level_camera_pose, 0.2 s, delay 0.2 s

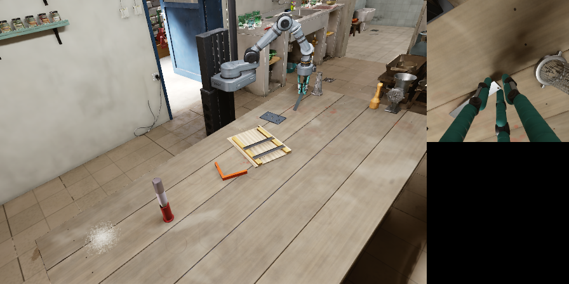R 564 841 1707, 1 100 0, 50 0 87, 28. Base. Camera 1657, -6 58 81, 99 10 0
R641710677501600500550500587028 B500500500

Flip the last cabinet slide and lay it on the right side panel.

R641687677500600500550500586027
